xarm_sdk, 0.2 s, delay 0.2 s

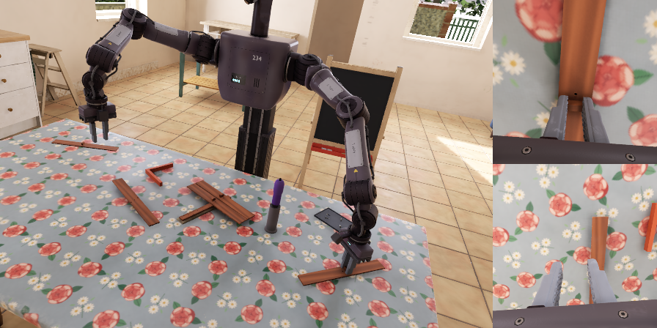R 545 -380 240, 0 0 -100, -92 38 0, 30. L 506 551 19, -1 0 -100, -75 -66 1, 17. Base. Camera 1414 464 781, -84 -28 -46, -37 92 12
right.set_servo_cartesian([544.7, -379.6, 239.9, -179.9, -0.1, -112.3])
right.set_gripper_position(229)
left.set_servo_cartesian([506.0, 551.1, 19.2, 179.6, 0.0, -48.5])
left.set_gripper_position(129)
base.move(0.0, 0.0, 0.0)

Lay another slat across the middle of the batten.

right.set_servo_cartesian([544.5, -379.6, 240.0, -179.9, -0.1, -112.4])
left.set_servo_cartesian([505.7, 550.9, 25.6, 179.7, 0.0, -48.4])
left.set_gripper_position(0)
